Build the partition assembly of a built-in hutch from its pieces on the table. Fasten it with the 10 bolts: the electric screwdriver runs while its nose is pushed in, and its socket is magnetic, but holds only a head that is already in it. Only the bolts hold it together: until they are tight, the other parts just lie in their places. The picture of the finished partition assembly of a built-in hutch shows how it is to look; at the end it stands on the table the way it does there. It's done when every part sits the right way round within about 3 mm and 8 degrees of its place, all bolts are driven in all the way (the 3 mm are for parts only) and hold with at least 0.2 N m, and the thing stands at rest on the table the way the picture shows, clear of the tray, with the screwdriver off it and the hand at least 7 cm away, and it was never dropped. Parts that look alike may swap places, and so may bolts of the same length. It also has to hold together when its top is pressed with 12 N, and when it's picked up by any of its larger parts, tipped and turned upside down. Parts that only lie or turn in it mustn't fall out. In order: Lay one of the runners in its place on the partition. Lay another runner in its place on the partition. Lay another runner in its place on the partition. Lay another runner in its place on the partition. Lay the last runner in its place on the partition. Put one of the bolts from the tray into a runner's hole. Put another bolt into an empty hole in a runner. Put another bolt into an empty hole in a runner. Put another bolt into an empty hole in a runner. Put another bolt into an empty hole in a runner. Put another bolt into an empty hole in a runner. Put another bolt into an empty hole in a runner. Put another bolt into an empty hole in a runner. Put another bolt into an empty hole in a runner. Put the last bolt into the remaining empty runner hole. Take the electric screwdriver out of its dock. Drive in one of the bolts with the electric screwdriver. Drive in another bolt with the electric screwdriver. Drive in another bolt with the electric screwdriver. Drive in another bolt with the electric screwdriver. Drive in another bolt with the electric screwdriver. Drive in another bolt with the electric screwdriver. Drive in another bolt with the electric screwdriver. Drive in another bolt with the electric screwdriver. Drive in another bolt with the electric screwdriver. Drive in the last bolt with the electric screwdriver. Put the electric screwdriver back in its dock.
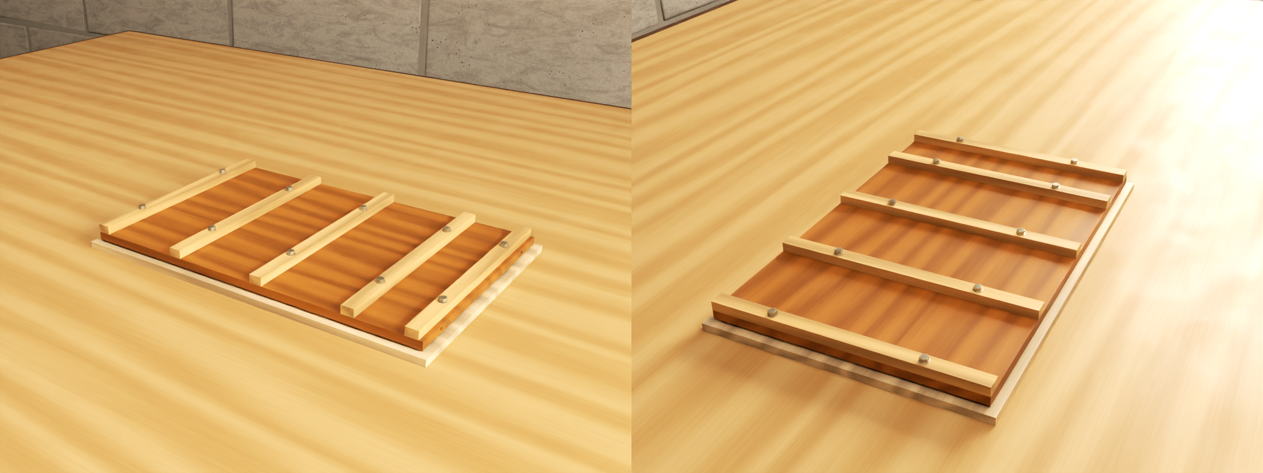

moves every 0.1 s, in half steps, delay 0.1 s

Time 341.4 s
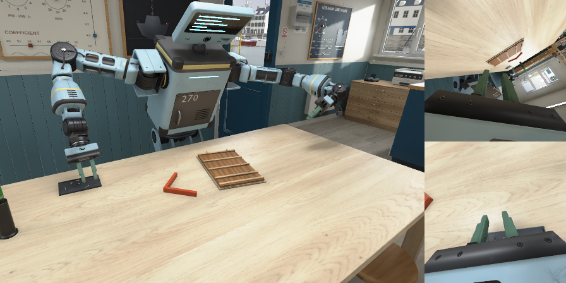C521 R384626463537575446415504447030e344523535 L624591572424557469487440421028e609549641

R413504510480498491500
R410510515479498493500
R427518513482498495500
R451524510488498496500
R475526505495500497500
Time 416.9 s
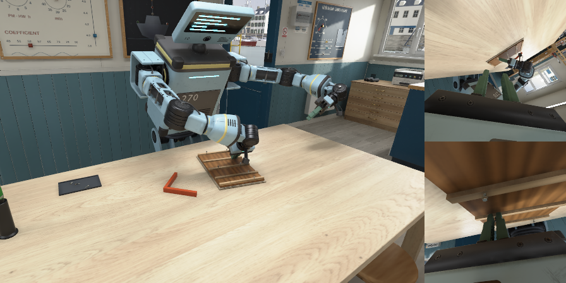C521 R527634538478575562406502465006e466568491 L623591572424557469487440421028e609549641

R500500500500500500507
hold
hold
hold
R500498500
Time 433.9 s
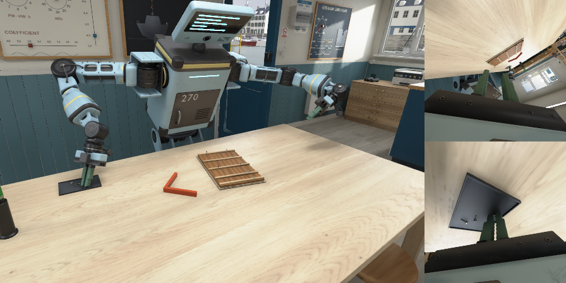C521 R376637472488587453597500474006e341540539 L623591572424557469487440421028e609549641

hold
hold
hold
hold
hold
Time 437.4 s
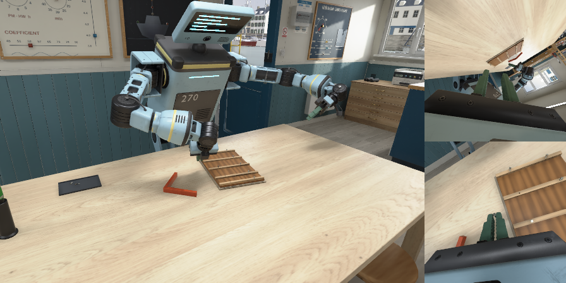C521 R488624514484575564597500524006e423563477 L624591572424557469487440421028e609549641

R553512567521492507500
R539520550516494504500
R523526528510496503500
R509526512
R503520504
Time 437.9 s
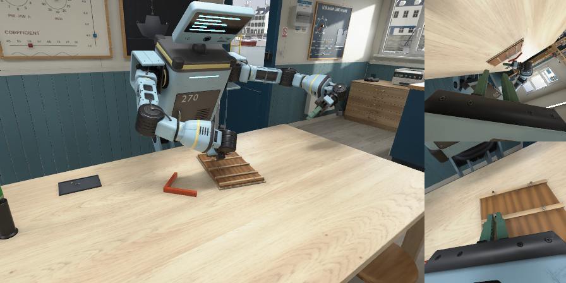C521 R500628530474561575595501532006e441572482 L624591572424557469487440421028e609549641

R500512500
hold
hold
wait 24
R500502500
hold
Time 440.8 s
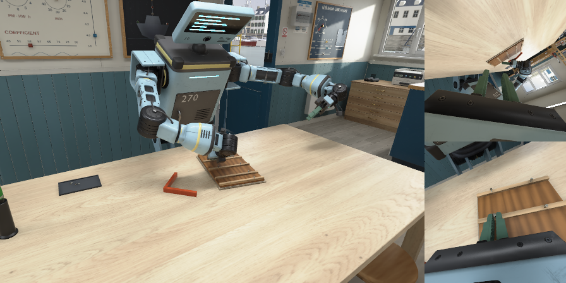C521 R501631530474561575595501532006e442573483 L623591572424557469487440421028e609549641

R499504502
R501506503
hold
R500502500
hold
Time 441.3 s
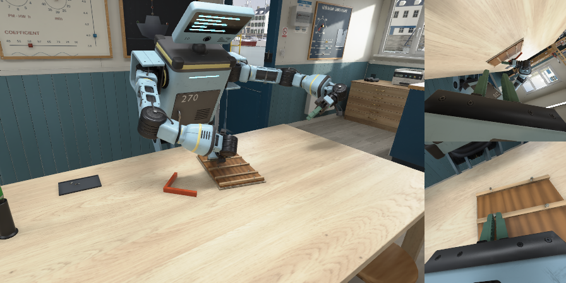C521 R501632530474561575595501532006e442574483 L623591572424557469487440421028e609549641

hold
hold
hold
hold
R501502498
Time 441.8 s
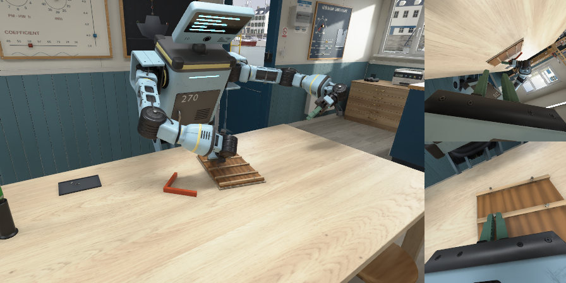C521 R501632530474561575595501532006e442574483 L623591572424557469487440421028e609549641

R503502499
R502502501
R501500503
R499500502
R499500502
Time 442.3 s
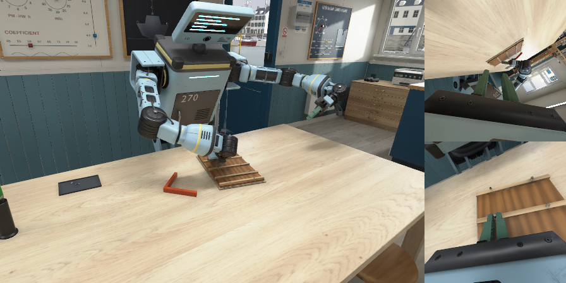C521 R501632530474561575595501532006e442574483 L623591572424557469487440421028e609549641

hold
R498502499
hold
R501502498
hold
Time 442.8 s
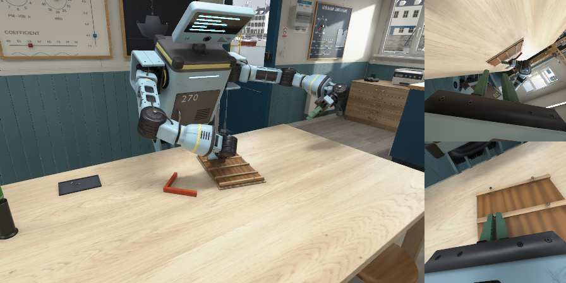C521 R500632530474561575595501532006e442574483 L624591572424557469487440421028e609549641

R502502501
hold
hold
hold
hold
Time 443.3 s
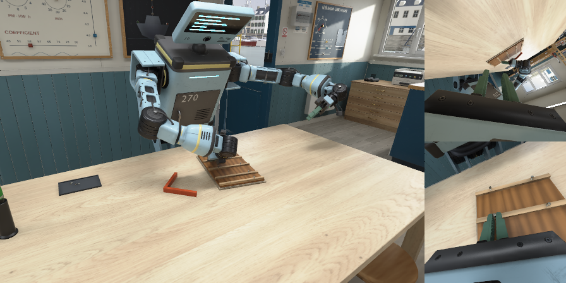C521 R501633530474561575595501532006e442575483 L623591572424557469487440421028e609549641

hold
hold
hold
hold
hold
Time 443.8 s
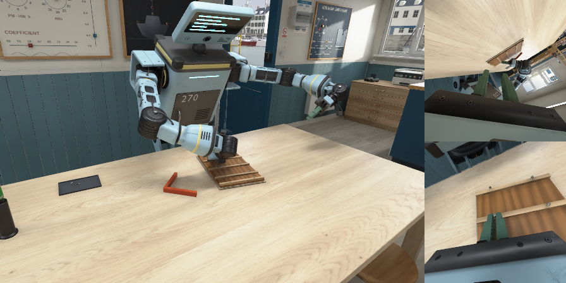C521 R501633530474561575595501532006e442575483 L623591572424557469487440421028e609549641

hold
hold
hold
hold
hold
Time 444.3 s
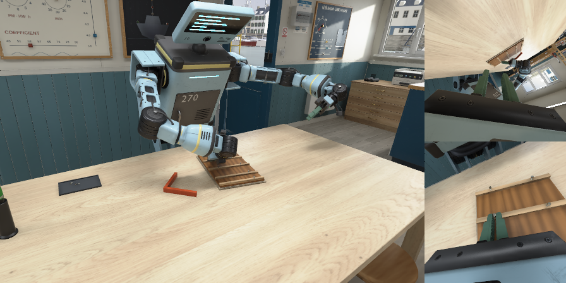C521 R501633530474561575595501532006e442575483 L623591572424557469487440421028e609549641

hold
hold
hold
hold
hold
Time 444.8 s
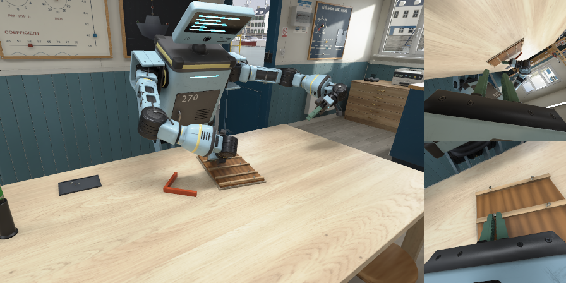C521 R501633530474561575595501532006e442575483 L623591572424557469487440421028e609549641

hold
hold
hold
hold
hold
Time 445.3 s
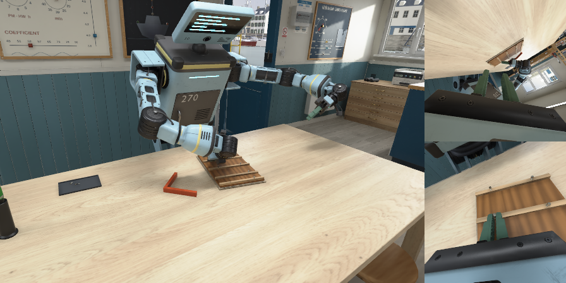C521 R501633530474561575595501532006e442575483 L623591572424557469487440421028e609549641

hold
hold
hold
hold
hold
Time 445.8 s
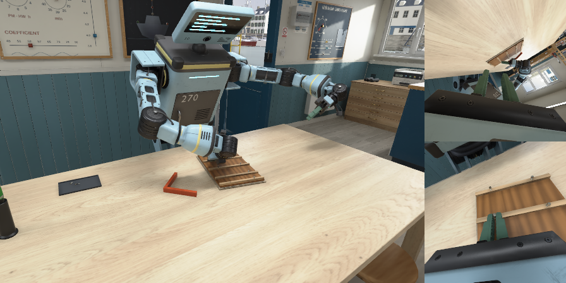C521 R501633530474561575595501532006e442575483 L623591572424557469487440421028e609549641

hold
hold
hold
hold
hold
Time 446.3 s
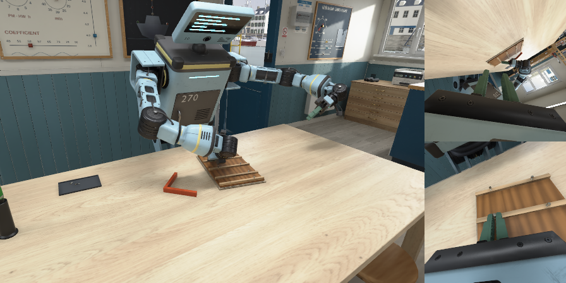C521 R501633530474561575595501532006e442575483 L623591572424557469487440421028e609549641

hold
hold
hold
hold
hold
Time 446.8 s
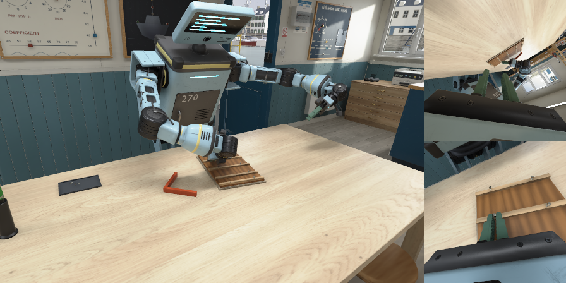C521 R501633530474561575595501532006e442575483 L623591572424557469487440421028e609549641

hold
hold
hold
hold
hold
hold
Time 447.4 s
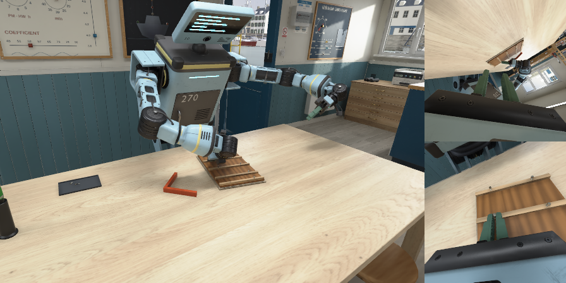C521 R501633530474561575595501532006e442575483 L623591572424557469487440421028e609549641

hold
hold
hold
hold
hold
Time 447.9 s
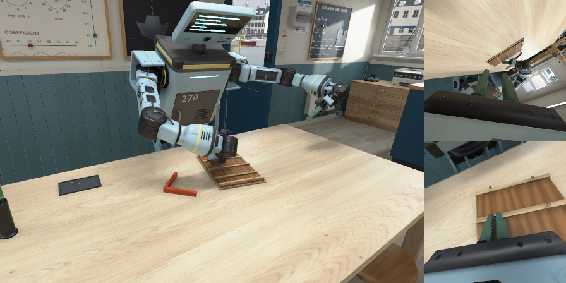C521 R501633530474561575595501532006e442575483 L623591572424557469487440421028e609549641

hold
hold
hold
hold
hold
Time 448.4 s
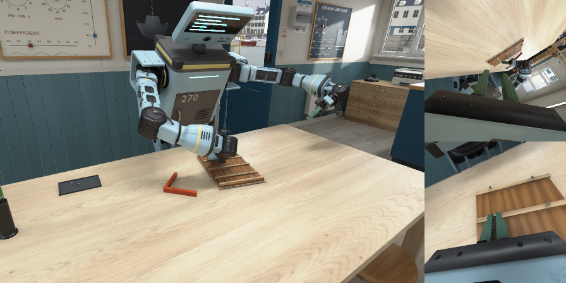C521 R501633530474561575595501532006e442575483 L623591572424557469487440421028e609549641

hold
hold
hold
hold
hold
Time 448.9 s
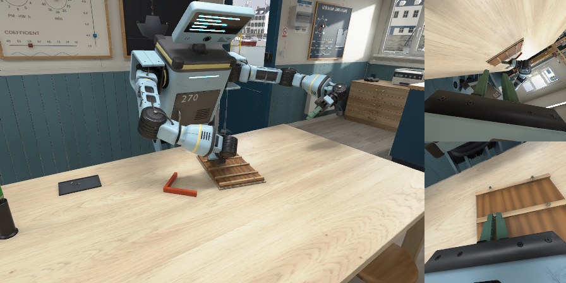C521 R501633530474561575595501532006e442575483 L623591572424557469487440421028e609549641

hold
hold
hold
hold
hold
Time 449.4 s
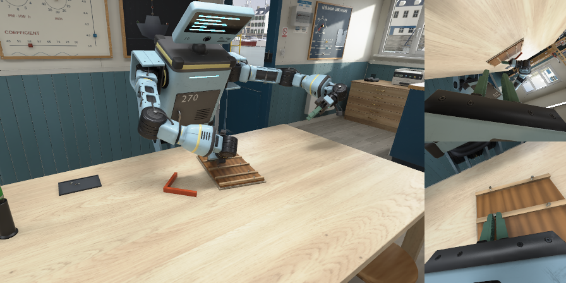C521 R501633530474561575595501532006e442575483 L623591572424557469487440421028e609549641

R500500500500500500514
R500500500500500500507
hold
R500490500
R500474500e495482493
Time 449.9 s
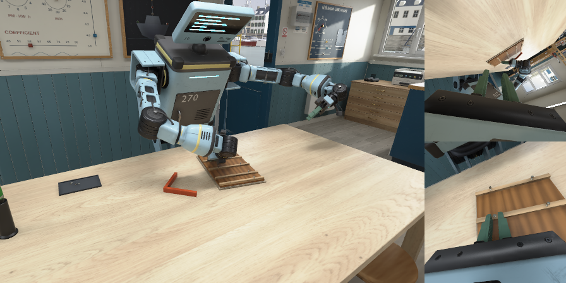C521 R501633530474561575595501532013e442575483 L623591572424557469487440421028e609549641

R500450500
R500432500
R499440502
R500460500
R500480500
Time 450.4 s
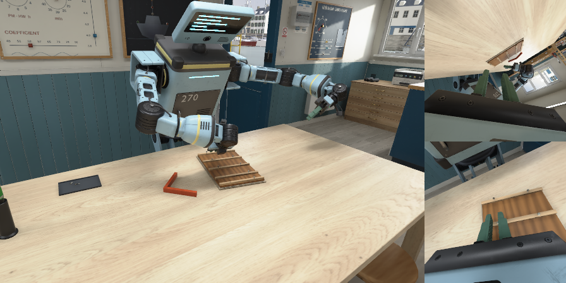C521 R501620531475562574595501532013e441568481 L623591572424557469487440421028e609549641

R500492500
hold
hold
hold
hold
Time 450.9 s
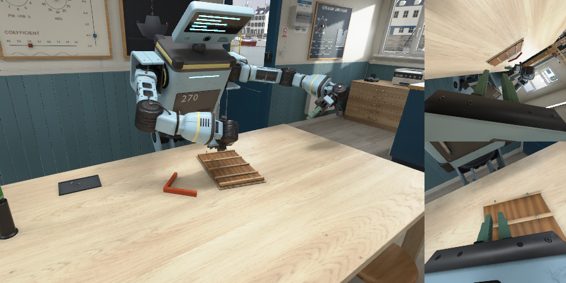C521 R501617530474561575595501532013e440567480 L623591572424557469487440421028e609549641

B500496500
B500488500
B500480500
B499474500
B499471500
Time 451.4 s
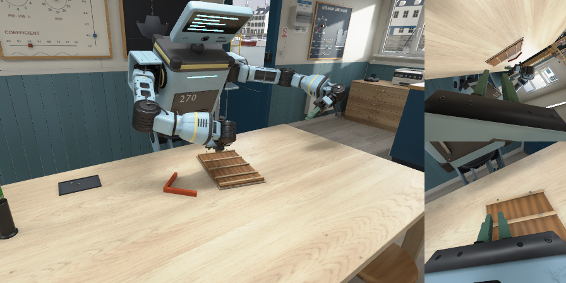C521 R497617528474561575595501532013e437567478 L620591570424557469488440421028e605549638

B500472500
B500476500
B500483499
B500491499
hold
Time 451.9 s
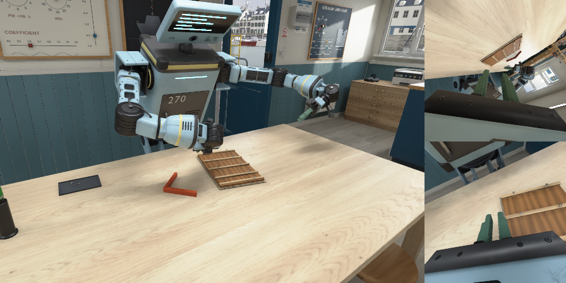C521 R486617521475561575595501532013e425567470 L609591562424558469487440421028e594549631

R504500502500500500500
hold
R500500500
hold
hold
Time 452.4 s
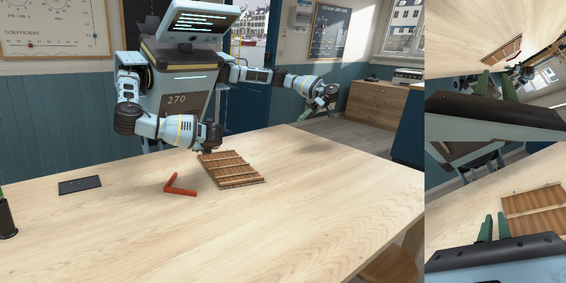C521 R485617520475561575595501532013e424567470 L608591562424557469487440421028e593549630

hold
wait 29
R500500500500500500517
R496500498
R490500497500502500500
R473504492500508500500
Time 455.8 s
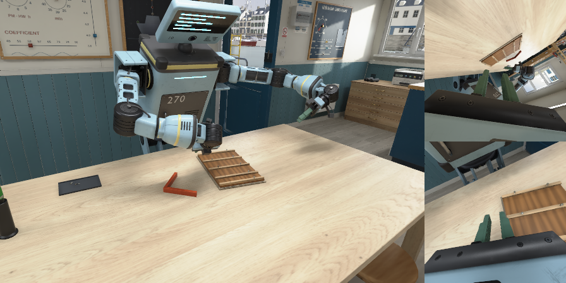C521 R485617520475561575595501532027e424567470 L608591562424557469487440421028e593549630

R449506484498514499500
R427508475498520499500
R415510468498524499500
R407512466498526499500e374484502
R403512468497526501500
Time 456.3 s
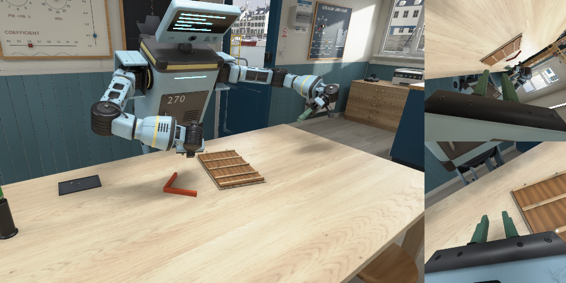C521 R472619516485562577598500520030e403566468 L608591562424557469487440421028e593549630

R403508468497526501500
R404506467497526501500
R404508467498524499500
R406512468498524499500
R407512466499526502500
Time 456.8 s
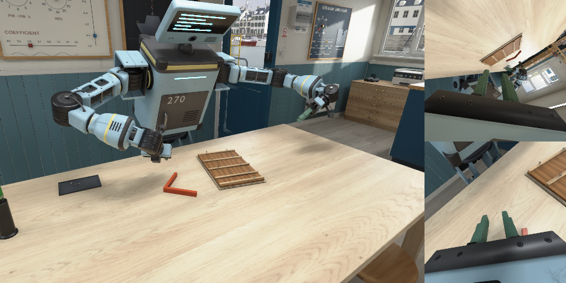C521 R443621505506565576600500492030e368560475 L608591562424557469487440421028e593550630

R406508463499526502500
R405510462497526501500
R404512464497526501500
R404514467497524501500
R404514467497524501500
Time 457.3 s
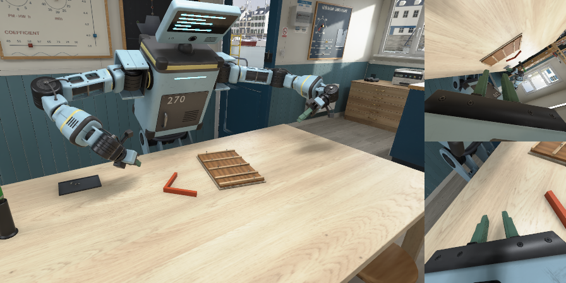C521 R417624496525566571595500467030e346550490 L608591562424557469487440421028e593550630

R406514463499526502500
R407514461499526502500
R408512464496526503500
R407510466496526503500
R407508466499524502500e484490525
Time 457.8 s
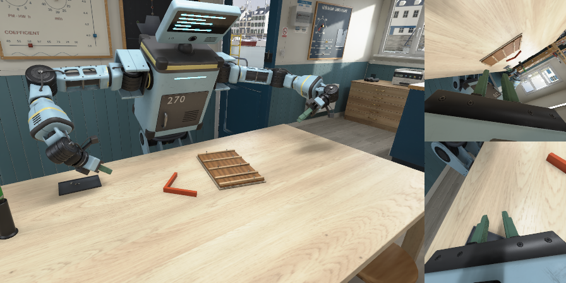C521 R391628486540568561584500445030e337542502 L608591562424557469487440421028e593550631

R411508468499524502500
R424512473497520501500
R441516479499516502500
R465516485499510502500
R485514494
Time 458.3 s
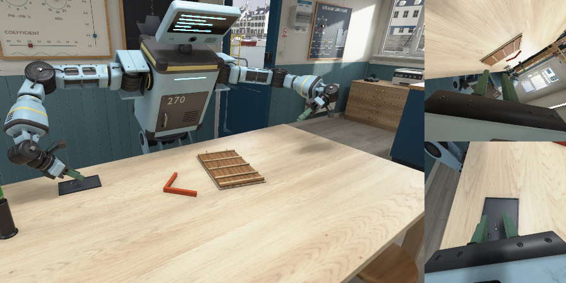C521 R369631478552569551571500429030e334541505 L608591562424557469487440421028e593550631

R496510498
R500506500
hold
hold
hold
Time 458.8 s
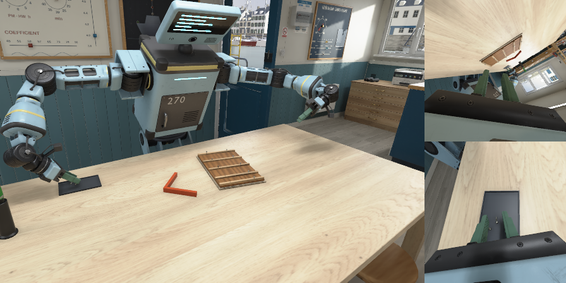C521 R367633477552569550570499428030e335541504 L608591562424557469487440421028e593550631

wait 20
R500500500500500500483
R500502500
R498506499
R498510499
R499510502
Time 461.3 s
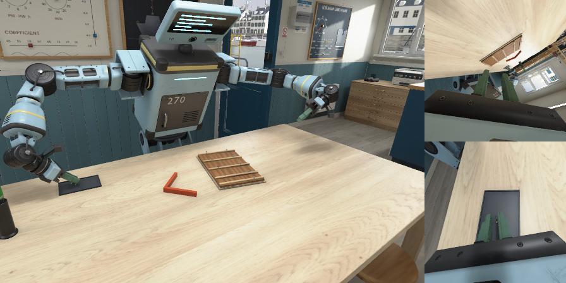C521 R367634477552569550570499428013e335542504 L608591562424557469487440421028e593550631

R500510500
R500510500
R500508500
R500506500
hold
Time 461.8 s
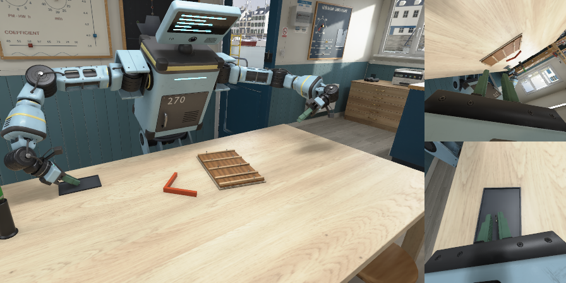C521 R367636477552569550570499428013e336543503 L608591562424557469487440421028e593550631

hold
R500500500500500500487
hold
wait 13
R500498500
R501492498
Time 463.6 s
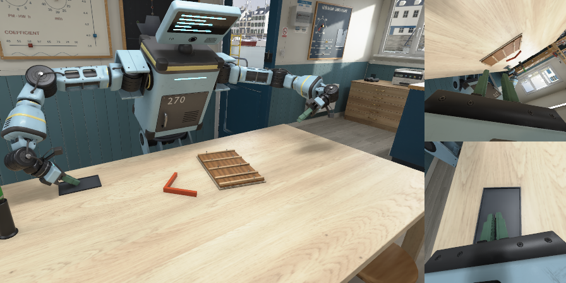C521 R367637477552569550570499428006e336543503 L608591562424557469487440421028e593550631

R503478499
R507464499499500502500
R523458499495494504500
R541458499493488510500
R563468497488484514500
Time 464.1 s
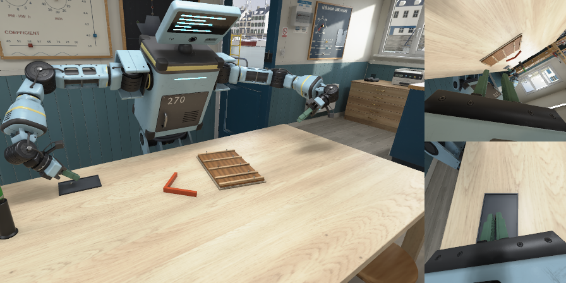C521 R369630476550571549571499429006e334540506 L608591562424557469487440421028e593550631

R582478494483480514500
R591488495481478515500
R593496496480478516500
R597500498478476515500
R598502499477476513500
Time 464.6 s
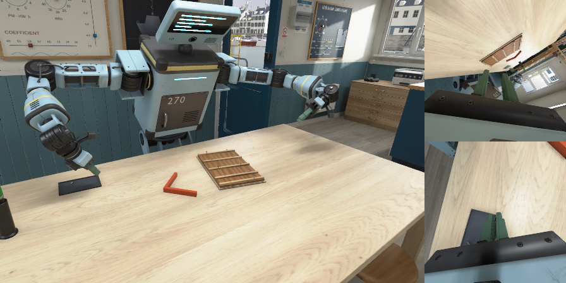C521 R391625476530584545583501444006e335539504 L608591562424557469487440421028e593550631

R598502499477478513500
R595502497477478513500e546534443
R594502498475476512500
R594502498475476509500e563532438
R595504501475478509500
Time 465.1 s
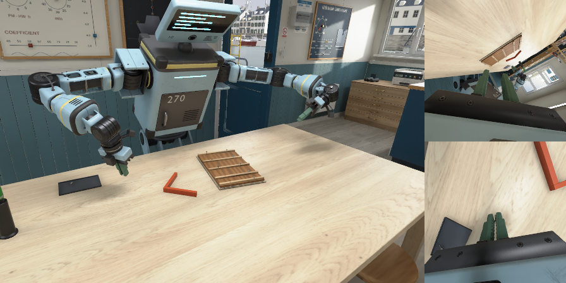C521 R418625475510595529593501464006e346548490 L608591562424557469487440421028e593548630

R601494498473476508500
R602496500474476506500
R599500501474476506500
R599498501472476505500
R600498504473478504500
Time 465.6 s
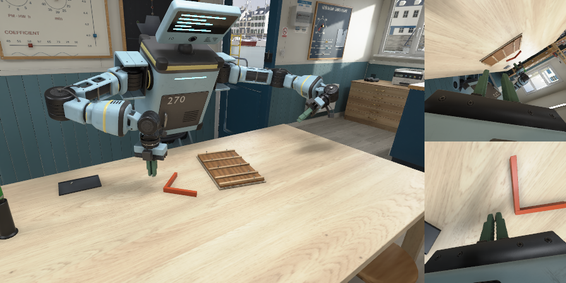C521 R445625475499600506599502485006e369557474 L608591562424557469487440421028e593550631

R599498506474478502500
R598498503474476502500
R598498503473476499500
R601500507473476499500
R600498508472476496500
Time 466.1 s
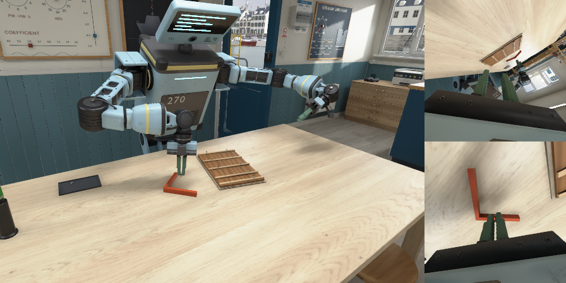C521 R469625476497598482600503504006e399563467 L608591562424557469487440421028e593550631

R602494509473476495500
R602494509473476495500
R603498512473476495500
R598504512474478493500
R592508511477480492500
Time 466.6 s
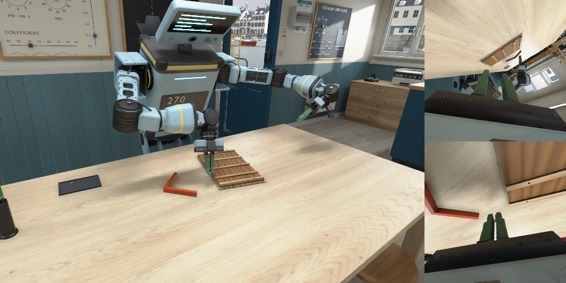C521 R500624479509590456596504528006e427564469 L608591562424557469487440421028e593550631

R572516509483482493500
R548524508489488494500
R522528505495494497500
R507526504
R500516500
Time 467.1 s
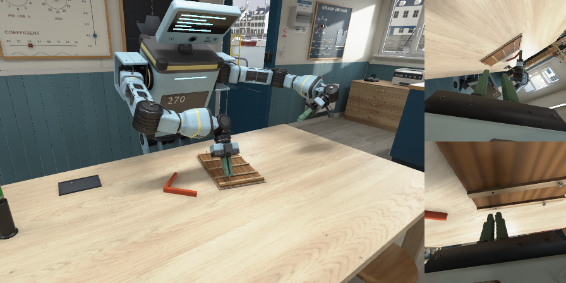C521 R517628481519582446592505540006e441567475 L608591562424557469487440421028e593550631

R500510500
hold
hold
hold
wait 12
R500504500
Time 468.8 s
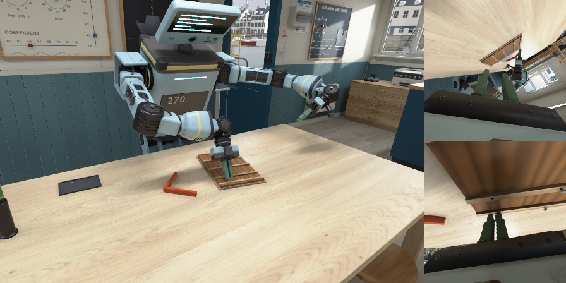C521 R517631481519582446592505540006e441568475 L608591562424557469487440421028e593550631

R500508500
R500508500
hold
R500502500
hold
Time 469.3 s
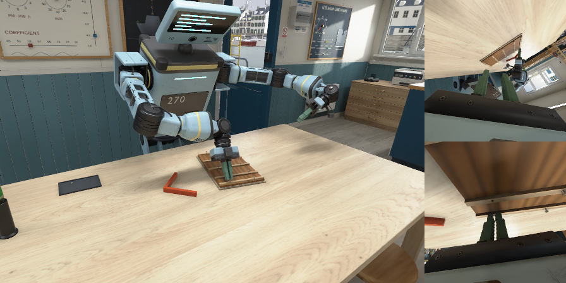C521 R517632481519582446592505540006e441569476 L608591562424557469487440421028e593550631

hold
hold
R501504498
hold
R501502498
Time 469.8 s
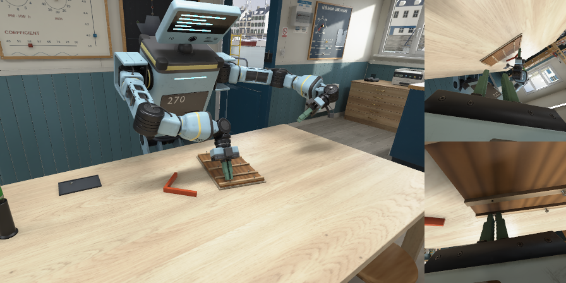C521 R517632481520582446592504540006e441569476 L608591562424557469487440421028e593550631

hold
R502498501
R501500503
R499500502
R497500501
